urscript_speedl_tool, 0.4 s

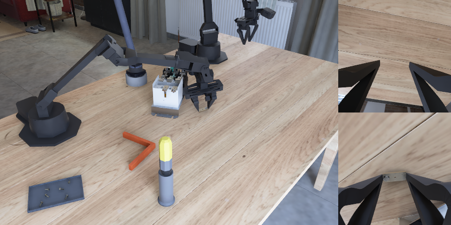R 129 644 1042, 5 98 19, -96 11 -28, 39. L 345 472 1327, 8 99 -10, 61 3 79, 52. Camera 664, 0 54 84, 100 1 0

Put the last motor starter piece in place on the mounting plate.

speedl(in_tool([-0.013, 0.005, -0.115, 0.06, 0.05, 0.52]), a=5) # right
rq_move(142) # right
speedl(in_tool([0.000, 0.000, 0.000, 0.00, 0.00, 0.00]), a=5) # left
rq_move(53) # left
